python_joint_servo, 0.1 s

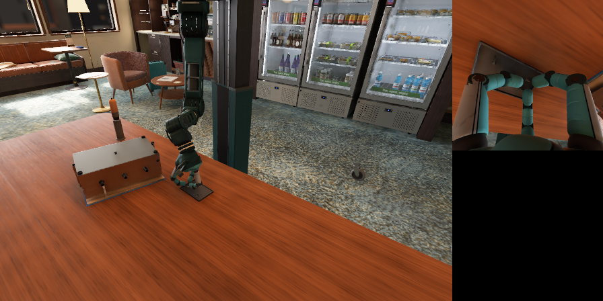R joints -49 9 93 27 -79 125, 309 320 17, 6 -6 -100, 23 -97 8, 19, tips 0 -18 137, 15 9 136, -15 9 137. Torso joints 689. Base. Camera 618 1034 616, -49 -71 -50, -83 56 1
arm.servo_j([-0.857, 0.160, 1.622, 0.478, -1.378, 2.182])
arm.gripper.move(0.019)
arm.move_thumb(0.000, -0.018, 0.137)
arm.move_index(0.015, 0.009, 0.136)
arm.move_middle(-0.015, 0.009, 0.137)
torso.move(0.689)
base.move(0.000, 0.000, 0.000)

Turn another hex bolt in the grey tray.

arm.servo_j([-0.857, 0.161, 1.636, 0.474, -1.389, 2.194])
arm.gripper.move(0.018)
